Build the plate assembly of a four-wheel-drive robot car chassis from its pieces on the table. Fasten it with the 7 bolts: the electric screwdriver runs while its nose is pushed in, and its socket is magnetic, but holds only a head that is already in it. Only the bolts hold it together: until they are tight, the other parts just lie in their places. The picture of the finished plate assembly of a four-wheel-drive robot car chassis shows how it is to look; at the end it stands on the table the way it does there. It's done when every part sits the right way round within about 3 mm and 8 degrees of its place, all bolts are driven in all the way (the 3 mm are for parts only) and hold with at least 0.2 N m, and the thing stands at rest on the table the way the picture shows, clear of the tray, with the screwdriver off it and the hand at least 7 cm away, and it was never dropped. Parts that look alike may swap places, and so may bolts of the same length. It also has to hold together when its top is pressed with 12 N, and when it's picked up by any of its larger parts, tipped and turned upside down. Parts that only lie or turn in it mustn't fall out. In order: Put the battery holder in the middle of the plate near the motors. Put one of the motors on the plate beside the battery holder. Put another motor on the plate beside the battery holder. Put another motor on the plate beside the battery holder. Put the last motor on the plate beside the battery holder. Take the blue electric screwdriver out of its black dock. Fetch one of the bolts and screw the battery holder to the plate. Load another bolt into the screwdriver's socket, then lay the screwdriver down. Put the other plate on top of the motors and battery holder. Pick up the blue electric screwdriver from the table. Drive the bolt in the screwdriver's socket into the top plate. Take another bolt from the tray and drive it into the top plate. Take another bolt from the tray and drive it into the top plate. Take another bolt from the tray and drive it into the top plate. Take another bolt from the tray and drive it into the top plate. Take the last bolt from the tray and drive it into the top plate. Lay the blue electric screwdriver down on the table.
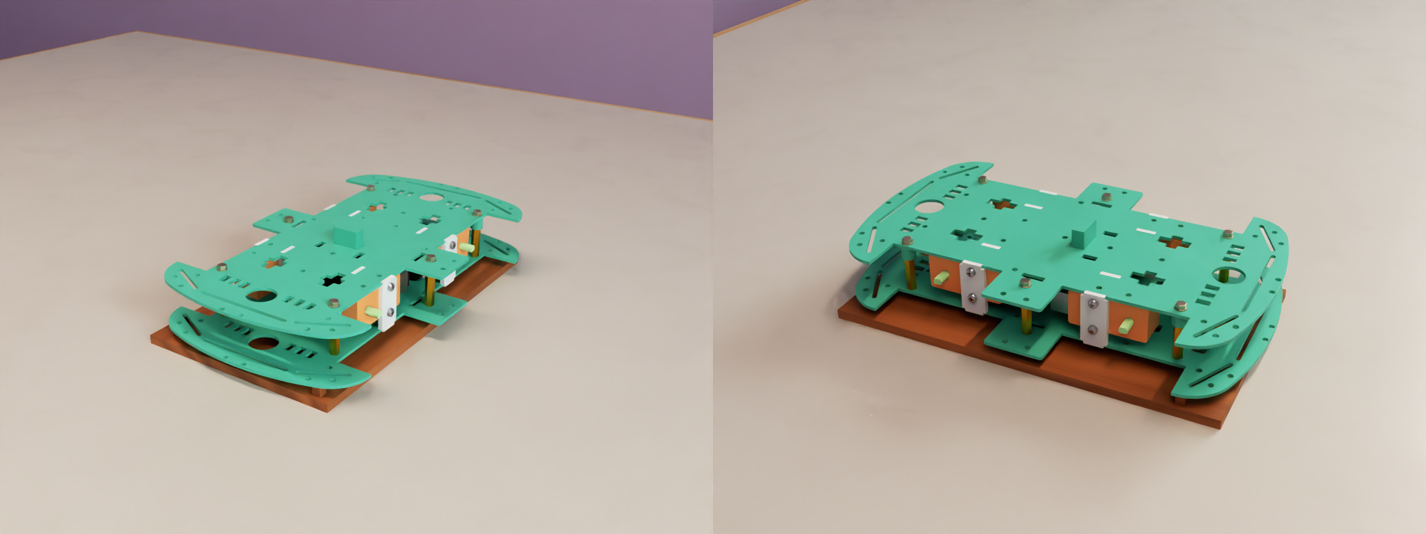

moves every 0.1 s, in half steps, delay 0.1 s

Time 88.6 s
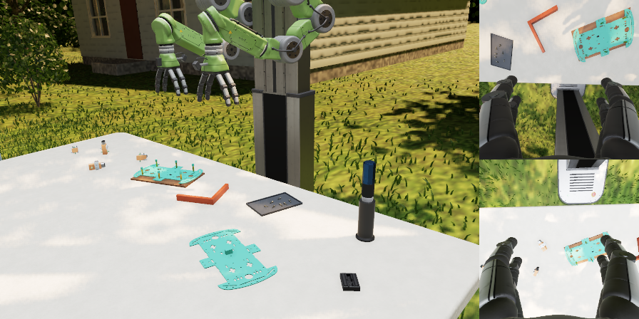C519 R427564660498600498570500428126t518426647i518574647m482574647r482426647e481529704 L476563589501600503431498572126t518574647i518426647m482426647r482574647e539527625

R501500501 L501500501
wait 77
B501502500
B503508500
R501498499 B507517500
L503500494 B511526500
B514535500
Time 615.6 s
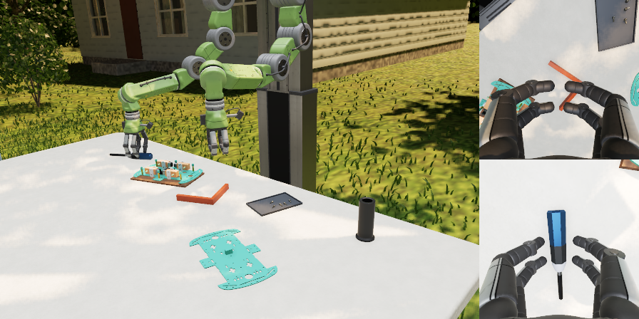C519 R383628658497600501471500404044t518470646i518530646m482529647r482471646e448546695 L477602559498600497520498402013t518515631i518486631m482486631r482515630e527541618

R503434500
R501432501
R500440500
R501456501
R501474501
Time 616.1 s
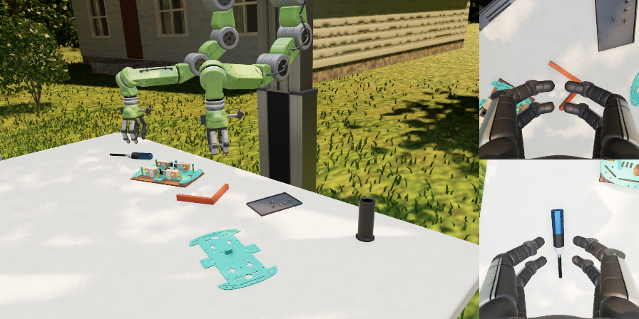C519 R384612658497600501471500404044t518470646i518530646m482529647r482471646e450543696 L477602559498600497520498402013t518515631i518486631m482486631r482515630e527541618

hold
hold
hold
hold
hold
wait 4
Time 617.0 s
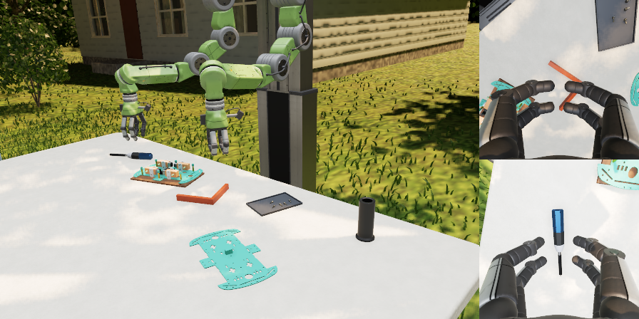C519 R384610659497600501471500404044t518470646i518530646m482529647r482471646e450542696 L477602559498600497520498402013t518515631i518486631m482486631r482515630e527541618

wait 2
B503503500
B511510500
B522519501
B532527502
R501500489503500500500 B540534502
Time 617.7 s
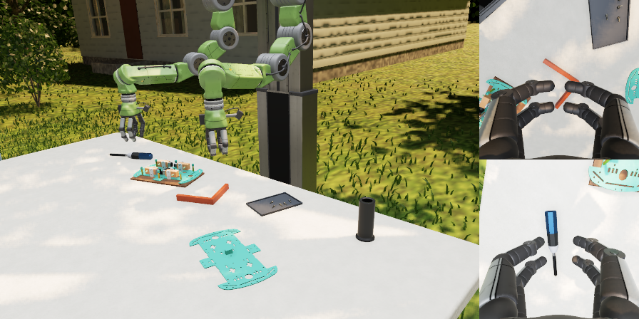C519 R383610652497600500471499404044t518470646i518530646m482529647r482471646e449542691 L477601553497600496520497402013t518515631i518486631m482486631r482515630e526541612

B546540502
B549543502
B550544503
B549542503
B545539502
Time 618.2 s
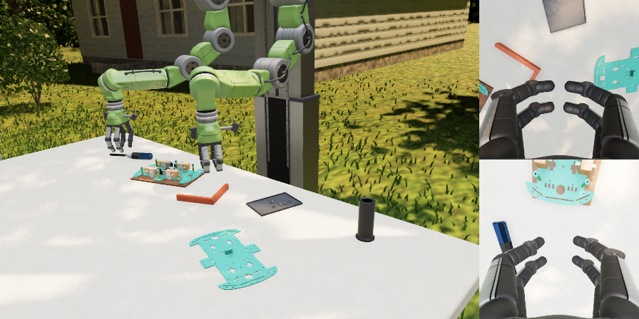C519 R379610617497600501472501404044t518470646i518530646m482529647r482471646e446542660 L474602518498600497521498402013t518515631i518486631m482486631r482515630e523541582

B539533502
B531527502
B522519501
B511510500
hold
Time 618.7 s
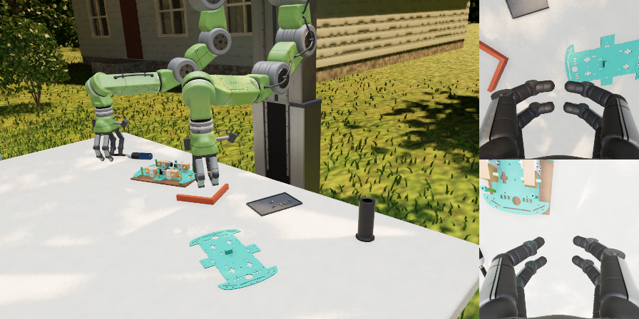C519 R377610595497600502473501404044t518470646i518530646m482529647r482471646e443542635 L473602496498600498522498402013t518515631i518486631m482486631r482515630e521541558

hold
hold
hold
hold
hold
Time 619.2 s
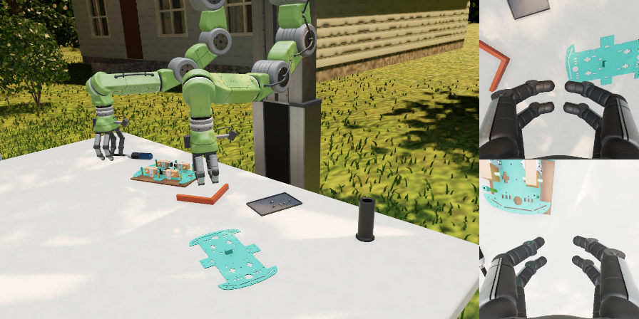C519 R377610596497600501473500404044t518470646i518530646m482529647r482471646e443542634 L473601498498600497522497402013t518515631i518486631m482486631r482515630e521541557

hold
hold
hold
R503498503
hold
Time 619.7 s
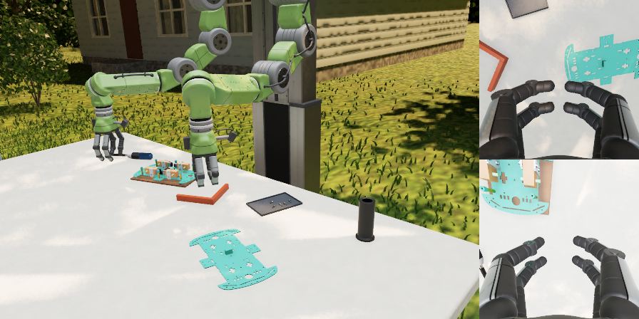C519 R377610595497600501473500404044t518470646i518530646m482529647r482471646e443542634 L473602497498600497522498402013t518515631i518486631m482486631r482515630e521541557

hold
hold
R501498501
hold
hold
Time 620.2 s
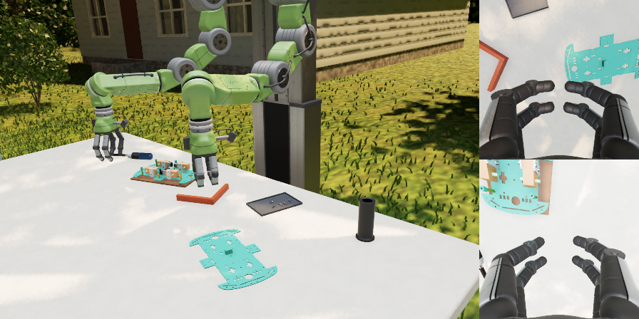C519 R377610595497600501473500404044t518470646i518530646m482529647r482471646e443542634 L472602497498600497522498402013t518515631i518486631m482486631r482515630e521541557

hold
hold
hold
hold
hold
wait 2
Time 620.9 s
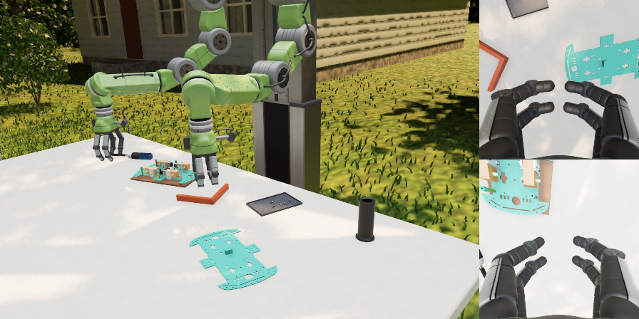C519 R377610595497600501473500404044t518470646i518530646m482529647r482471646e443542634 L472602497498600497522498402013t518515631i518486631m482486631r482515630e521541557

hold
hold
hold
hold
hold
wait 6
